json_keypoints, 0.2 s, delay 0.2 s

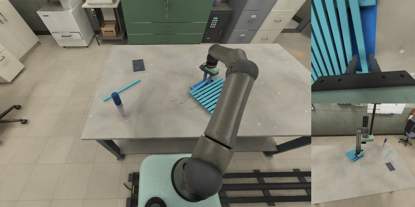R 660 -247 30, -11 -9 -99, 82 56 -14, 30. Base. Camera 5 149 671, 57 -1 -82, -2 -100 0
{"arm": {"points": [673.9, -236.6, 148.3, 639.7, -261.5, 33.2, 680.9, -233.4, 25.9]}, "base": [0.0, 0.0, 0.000]}

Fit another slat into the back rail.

{"arm": {"points": [683.5, -233.0, 147.5, 633.7, -263.1, 39.6, 674.9, -237.9, 25.3]}}
